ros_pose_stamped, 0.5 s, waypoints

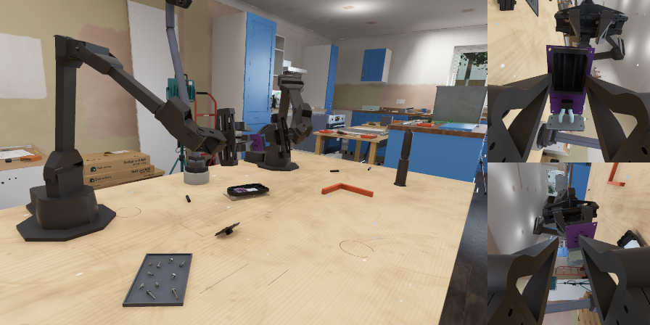R 317 -71 225, -7 100 -5, 17 -4 -98, 25. L 297 5 200, -26 -95 -16, -21 -10 97, 38. Camera 836 -689 337, -64 74 -23, 75 66 4
right_pose: {position: {x: 0.3174, y: -0.0709, z: 0.2254}, orientation: {x: -0.719, y: -0.086, z: -0.033, w: 0.689}}
right_gripper: {position: 0.0251}
left_pose: {position: {x: 0.2967, y: 0.0053, z: 0.1998}, orientation: {x: 0.741, y: -0.169, z: -0.030, w: 0.649}}
left_gripper: {position: 0.0379}

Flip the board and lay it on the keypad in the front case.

right_pose: {position: {x: 0.2557, y: -0.0581, z: 0.2158}, orientation: {x: -0.676, y: -0.372, z: -0.142, w: 0.621}}
right_gripper: {position: 0.0217}
left_pose: {position: {x: 0.2170, y: 0.0039, z: 0.1688}, orientation: {x: 0.751, y: -0.385, z: -0.060, w: 0.534}}
left_gripper: {position: 0.0330}
